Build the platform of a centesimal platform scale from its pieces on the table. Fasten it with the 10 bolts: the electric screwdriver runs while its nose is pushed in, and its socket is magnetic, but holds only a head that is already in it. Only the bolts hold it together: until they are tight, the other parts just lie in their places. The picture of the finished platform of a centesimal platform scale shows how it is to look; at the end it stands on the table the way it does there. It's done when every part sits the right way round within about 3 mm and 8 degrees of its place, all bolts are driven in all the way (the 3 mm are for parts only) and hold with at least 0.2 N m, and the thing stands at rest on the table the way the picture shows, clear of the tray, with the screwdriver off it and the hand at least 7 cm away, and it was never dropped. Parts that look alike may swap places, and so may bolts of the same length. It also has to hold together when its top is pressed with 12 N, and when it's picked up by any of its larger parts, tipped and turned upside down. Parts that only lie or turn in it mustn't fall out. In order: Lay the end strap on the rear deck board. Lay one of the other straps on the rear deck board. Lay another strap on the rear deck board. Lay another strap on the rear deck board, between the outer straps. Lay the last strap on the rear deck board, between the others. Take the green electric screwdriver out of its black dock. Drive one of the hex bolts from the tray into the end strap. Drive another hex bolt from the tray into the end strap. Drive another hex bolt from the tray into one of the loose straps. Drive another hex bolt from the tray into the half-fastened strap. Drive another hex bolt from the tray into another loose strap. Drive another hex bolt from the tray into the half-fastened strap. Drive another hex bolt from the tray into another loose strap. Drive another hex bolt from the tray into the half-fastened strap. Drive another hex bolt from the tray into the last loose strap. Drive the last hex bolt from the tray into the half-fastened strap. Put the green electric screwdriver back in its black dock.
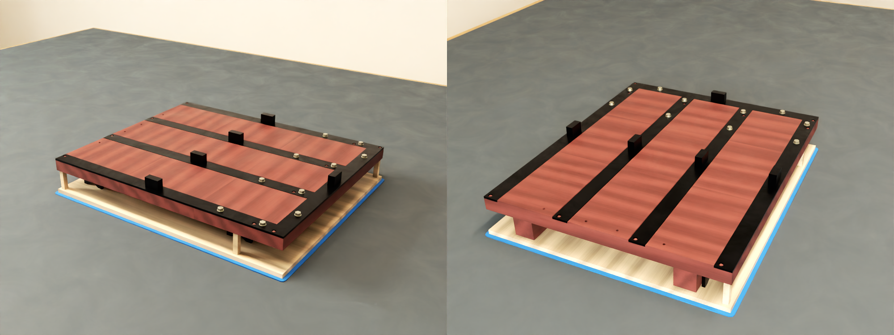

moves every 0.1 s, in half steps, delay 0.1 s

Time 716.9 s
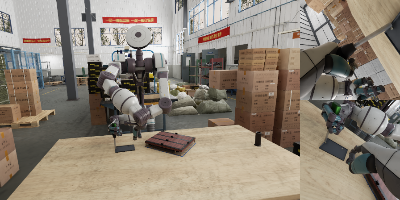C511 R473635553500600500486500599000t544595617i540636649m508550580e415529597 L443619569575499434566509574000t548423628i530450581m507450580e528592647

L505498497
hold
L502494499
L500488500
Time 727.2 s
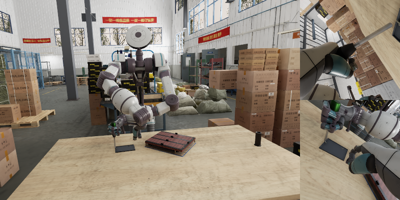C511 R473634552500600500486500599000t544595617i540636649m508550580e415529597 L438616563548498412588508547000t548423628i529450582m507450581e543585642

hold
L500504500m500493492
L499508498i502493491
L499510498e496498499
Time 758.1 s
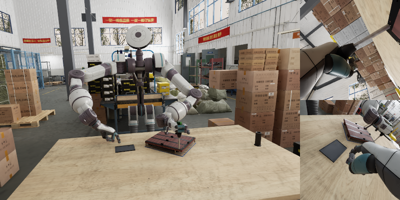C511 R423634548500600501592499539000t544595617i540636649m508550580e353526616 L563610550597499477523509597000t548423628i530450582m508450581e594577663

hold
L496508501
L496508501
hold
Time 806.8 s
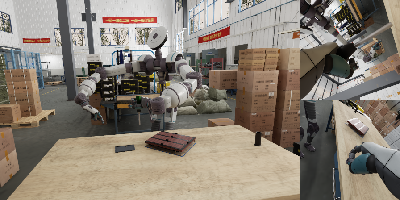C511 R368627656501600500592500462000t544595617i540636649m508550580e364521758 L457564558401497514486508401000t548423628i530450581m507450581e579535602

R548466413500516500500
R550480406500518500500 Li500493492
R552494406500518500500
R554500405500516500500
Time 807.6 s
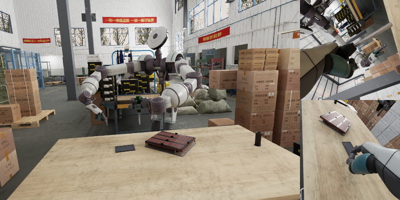C511 R388620619501600501581500442000t544595617i540636649m508550580e372519732 L457564558401497514486508401000t548423628i529449582m508450581e579535602

R551526412499516502500
R549534411497518503500
R544540422496516501500
R532546442498512501500
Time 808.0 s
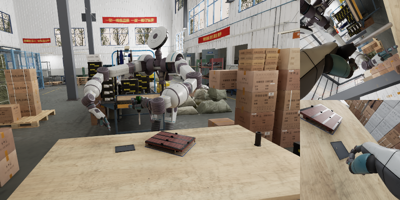C511 R398625600501600501573500432000t544595617i540636649m508550580e381523716 L457564558401497514486508401000t548423628i529450581m508450581e579535602

R520542464499508502500 Li502493491
R511534480
R502520493 Lm499492493
hold
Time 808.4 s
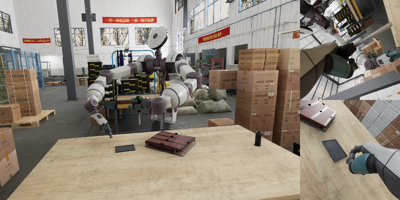C511 R404633590500600501569501428000t544595617i540636649m508550580e389529707 L457564558401497514486509401000t548423628i530450581m508450581e579535602

R501502502
hold
Lm500493492
Li501493492
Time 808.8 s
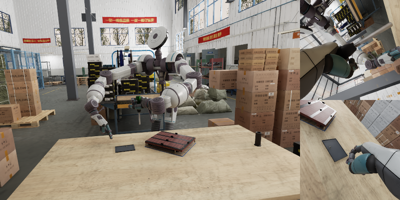C511 R404634591500600501569500428000t544595617i540636649m508550580e389530707 L457564558401497514486508401000t548423628i530450581m507450581e579535602

hold
R500500500
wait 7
Lm501493492
hold
Li500493492
hold
hold
hold
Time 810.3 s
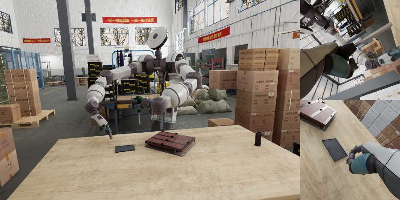C511 R404634591500600500569500428000t544595617i540636649m508550580e389530707 L457564558401497514486508401000t548423628i529449582m508450581e579535602

hold
Lm500493492
Li501493491
hold
hold
hold
hold
Lm499492493
Li502493492
hold
hold
Lm500493492
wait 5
Li501493491
hold
Lm501493492
hold
hold
hold
hold
Lm500493492
hold
hold
hold
Li500493492
Lm499493492
L499494502
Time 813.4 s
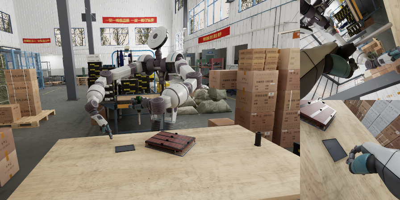C511 R404634591500600500569500428000t544595617i540636649m508550580e389530707 L457564558401497514486508401000t548423628i530450581m508450581e579535602

L496486507496502499500
L489496520485508500500
R501500502 L477522539473514501500
R503502503499502498500 L469554562463522501500
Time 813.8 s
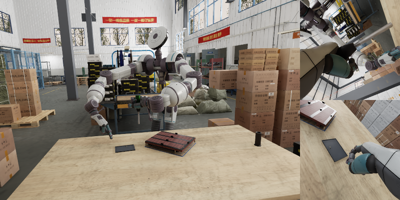C511 R404634590500600500569500428000t544595617i540636649m508550580e389530707 L456564561402497518482501402000t547423628i529450582m507450581e579534602

R508502508 L471574578457530503500i502493491
R511500510500502500500 L478580582453536504500m501492493
R516500512 L487582578454538506500e468502498
R521504515500502500500 L496584573456542507500
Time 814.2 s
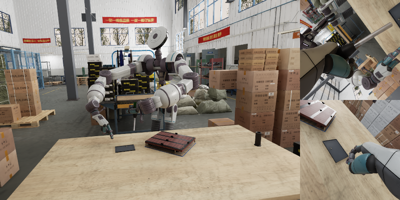C511 R406635592500600500568500427000t544595617i540636649m508550580e388530708 L450580578408502539462470412000t548423628i530450581m508450581e573536602

R521506517500504500500 L504584569461546508500
R521506515 L510582563463548510500
R521508517500502500500 L518578559465550509500m500493492e467502500
R523510519499502498500 L527578557469552508500
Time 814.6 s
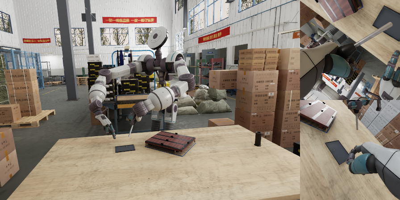C511 R410636595500600500567500425000t544595617i540636649m508550580e386528710 L453598593425508566441445441000t548423628i530450581m508450581e566538602

R526512520499504498500 L532572552471552510500
R526512520500504500500 L539568546476554510500
R525516518 L545562538478558510500e473498501
R523520519500502500500 L551560530482558509500
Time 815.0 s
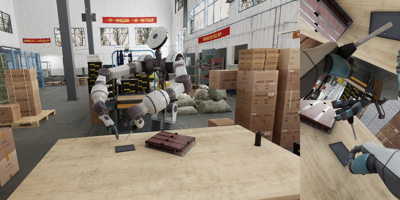C511 R415638599500600500565500424000t544595617i540636649m508550580e384526712 L460612603450516585432432473000t548423628i530450581m508450581e560540603

R525524518499504498500 L554558523485560506500
R523524517 L556556516487560505500
R523528519500502500500 L554552511491558504500m499493492e472500505
R521526517500502500500 L553550505495552503500i500493492
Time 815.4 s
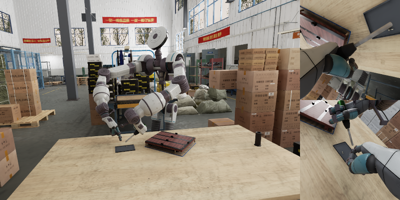C511 R420644603501600500563499422000t544595617i540636649m508550580e383526713 L475627609494523597434426513000t548423628i530450581m508450581e554542603

R518520514500502500500 L545544499496544501500
R511514510500502500500 L530536496496530501500
R507506504 L514528496496514501500
L504518499
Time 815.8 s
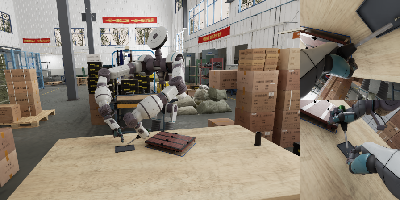C511 R423648606501600500562500421000t544595617i540636649m508550580e384527713 L484636609520524595441426531000t548423628i529449582m507450581e549544605

R502500501 Li501493491
hold
Lm501493492
L500500500i502493491
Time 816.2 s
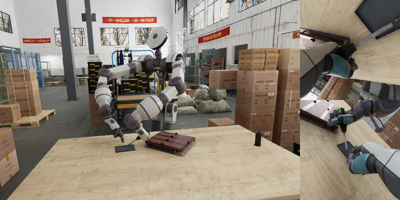C511 R424648606501600500562500421000t544595617i540636649m508550580e384527713 L485637609521524595441426532000t548423628i529449582m507450581e548545605

L500500500497500503500
hold
R500500500
hold
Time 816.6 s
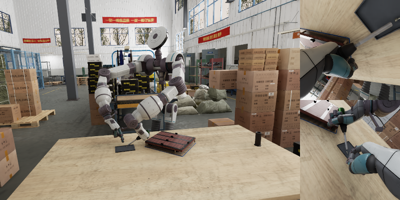C511 R424648606501600500562500421000t544595617i540636649m508550580e384527713 L485637609520525595442425533000t548423628i530449581m508450581e549544605

hold
hold
Li501493491
hold
hold
hold
Lm499493492
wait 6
Li500493491
Lm500492493
hold
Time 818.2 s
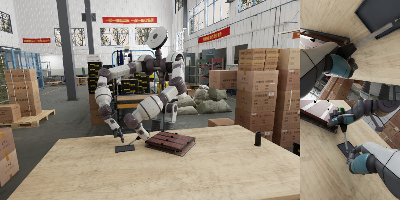C511 R424648606501600500562500421000t544595617i540636649m508550580e384527713 L485637609520525595442425533000t548423628i530449581m507450581e549544605

Li501493491
Lm501493492
hold
hold
hold
hold
hold
hold
Lm500493492
Li502493491
hold
hold
hold
Li501493491
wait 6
Lm499493492
hold
hold
hold
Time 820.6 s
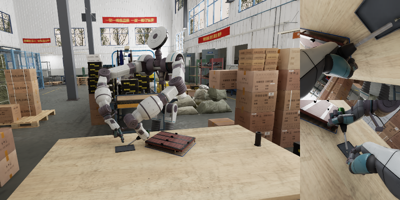C511 R424648606501600500562500421000t544595617i540636649m508550580e384527713 L485637609520525595442425533000t548423628i530449581m508450581e549544605

Li501493491
hold
hold
Lm500493492
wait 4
Lm501493493
hold
R501500498 L498500501
R508504492 L496500501i500493491
R513510488 L494502502
R515516486 L494502500
R511518487 L496504499i501493491m500493492
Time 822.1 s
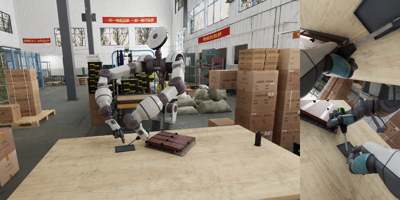C511 R425649604501600500562500421000t544595617i540636649m508550580e385528711 L484638609520525595442425533000t548423628i529449581m508450581e548545605

R508520490 L496504499
R504520493 L498504501
R503520495 L498504499
R501518498 L498506499
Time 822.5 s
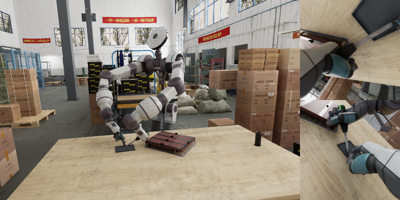C511 R427654602501600500562500421000t544595617i540636649m508550580e388532709 L483639609520525595442425532000t548423628i529449581m508450581e547545606

R499512498 L498506501
R502508499 L496504501
L496502501
L496502499m499493492
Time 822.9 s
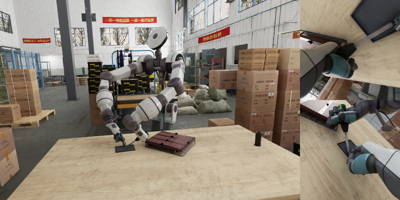C511 R428656601501600500562499421000t544595617i540636649m508550580e389534709 L482640609520525595442425532000t548423628i529449581m508450581e546546606

L496500499
L494498500
L494496500
Lm500493492
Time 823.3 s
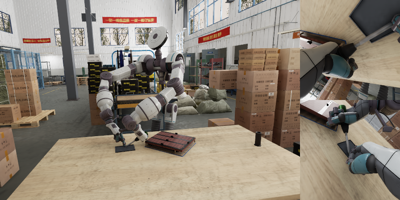C511 R428656601501600499562499421000t544595617i540636649m508550580e389535709 L481640609520525595442425533000t548423628i529449582m507450581e545546606

Ri500500501 L498498499i502493491
R500502500 L498498499
R498496501 L498494499
R495490503i500501500 L499492498
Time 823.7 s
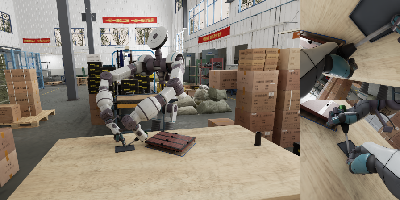C511 R427656601501600499562499421000t544595617i540636650m508550580e389535709 L481640609520525595442425532000t548423628i530449581m507450581e544546606

R491480506i501500500 L503490497m500493492
R490474511 L506486500
R489472513i500500499 L509484502
R490476517i500500499 L508486500i501493491
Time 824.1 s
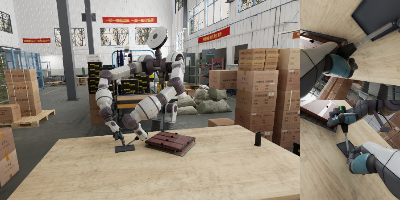C511 R426651603501600500562499421000t544595617i541636650m508550580e387531710 L482638609520525595442425533000t548423628i530449581m507450581e546545606

R492484517 L508492498
R493490512 L504494499m501492493
L502496499
hold
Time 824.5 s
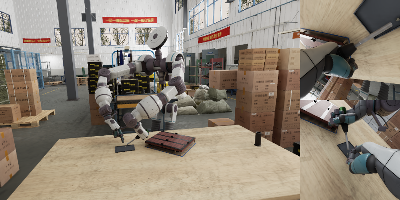C511 R424648606500600500562500421000t544595617i540636649m508550580e384527712 L483636609520525595442425533000t548423628i530449581m508450581e548544605

hold
Lm500493492
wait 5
Lm499493492
hold
Li500493491
hold
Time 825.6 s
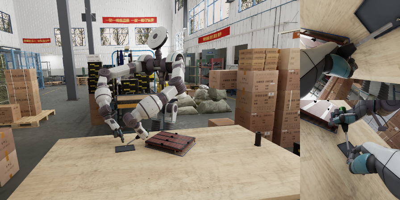C511 R424648606501600500562500421000t544595617i540636649m508550580e384527712 L483636609520525595442425533000t548423628i530449581m507450581e548544605

hold
hold
hold
hold
Li501493491m501493492
hold
hold
Li502493491
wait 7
Lm499493492
hold
Li501493490
hold
hold
hold
Lm500493492
hold
Li500493491
hold
hold
Li501493491
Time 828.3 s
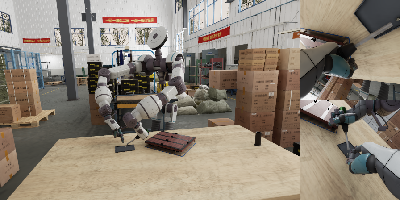C511 R424648606501600500562500421000t544595617i540636649m508550580e384527712 L483636609520525595442425533000t548423628i529449581m508450581e548544605

hold
hold
Lm501493493
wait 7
Li502493491m500493492
hold
hold
hold
Li501493491
hold
hold
hold
Lm499493492
hold
hold
hold
Li501493491
hold
hold
hold
Lm500493493
hold
hold
hold
hold
Lm501493492
hold
hold
hold
Li500493492
hold
hold
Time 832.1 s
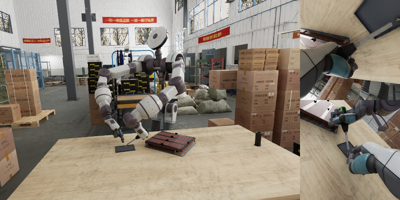C511 R424648606501600500562500421000t544595617i540636649m508550580e384527712 L483636609520525595442425533000t548423628i530449581m508450581e548544605

Lm500493492
Li501493491
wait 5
Lm499493492
hold
hold
hold
hold
L503490497497504503500i502493491
L507482494493508504500m501493493
L517478487488514509500
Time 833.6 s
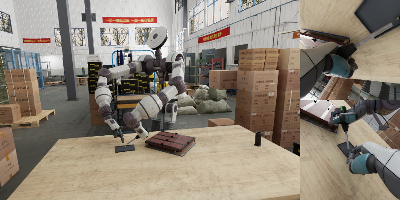C511 R424648606501600500562500421000t544595617i540636649m508550580e384527712 L483635608522526594443425534000t548423628i530449582m507450581e549543605

L529478484483522515500e539458484
L540478473479530522500
L543478466474536527500i501493491m500493492
L547486465473538530500
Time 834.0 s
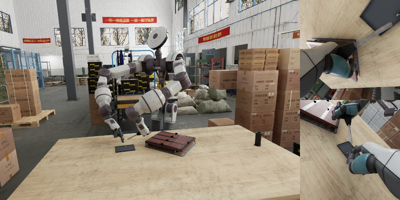C511 R424648606501600500562499421000t544595617i540636649m508550580e384527713 L490631603534541585460425552000t548423628i530449582m508450581e557535602

L542492464475538529500
L535498460475534531500
R500498500 L527512462475532531500
L518526466480526528500
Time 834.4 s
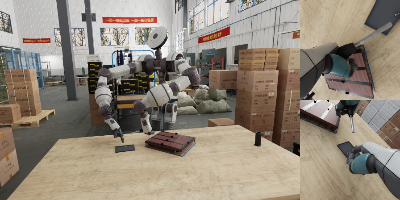C511 R424648606501600500562500421000t544595617i540636649m508550580e384527713 L499631594543563565493431572000t548423628i530449582m508450581e573527600

L509534473486520524500
L504534482491512515500
L498526492494504508500
L498514499m499493492
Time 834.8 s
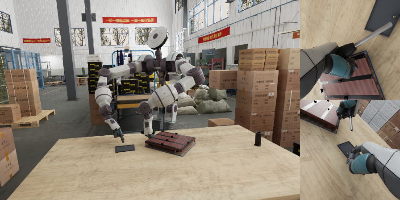C511 R424648606501600500562500421000t544595617i540636649m508550580e384527713 L501638589542573553512437577000t548423628i530449582m508450581e582528601

Li500493491
L500500500499500502500
hold
Lm500493492
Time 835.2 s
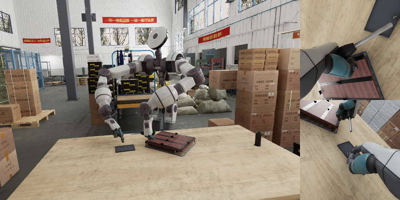C511 R424648606501600500562500421000t544595617i540636649m508550580e384527713 L501639589542574553512438577000t548423628i529449582m507450581e582528601

L500498500
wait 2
L500498500501500502500i501493490
Lm501493492
Li502494490
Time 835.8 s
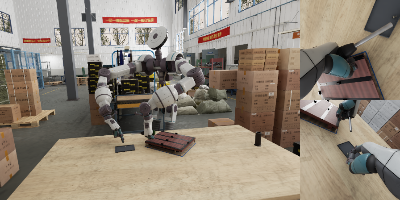C511 R424648606501600500562500421000t544595617i540636649m508550580e384527713 L501639589541574553512438577000t548423628i529449582m507450581e582528601

hold
hold
hold
Li501493491
hold
hold
hold
hold
hold
Lm499493492
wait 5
Li500493491
Lm500493492
hold
